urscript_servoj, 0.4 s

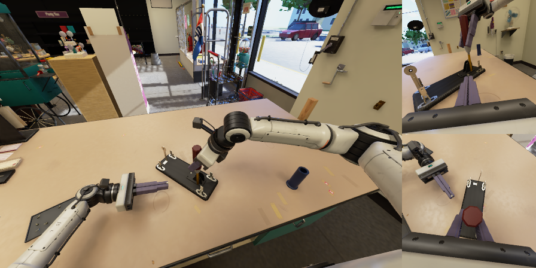R joints 73 45 -79 119 66 -68 28, 472 -77 151, 34 36 -87, 72 -70 0, 30. L joints 25 28 -33 70 -61 70 -97, 470 50 55, 2 -98 -19, -100 -2 0, 2. Torso joints 352. Base. Head -14 40. Camera 152 -21 571, 75 -19 -64, -25 -97 0
servoj([1.2797, 0.7930, -1.3729, 2.0757, 1.1600, -1.1947, 0.4869]) # right
rq_move(194) # right
servoj([0.4324, 0.4937, -0.5818, 1.2192, -1.0731, 1.2275, -1.6844]) # left
rq_move(252) # left
set_torso([0.352])
set_base([0.000, 0.000, 0.0000])
set_head([-0.2501, 0.6922])

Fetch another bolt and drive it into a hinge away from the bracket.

servoj([1.2677, 0.7957, -1.3793, 2.0774, 1.1372, -1.1813, 0.4895]) # right
rq_move(255) # right
servoj([0.4341, 0.4928, -0.5824, 1.2162, -1.0733, 1.2285, -1.6843]) # left
rq_move(255) # left
set_base([0.000, 0.000, 0.0004])
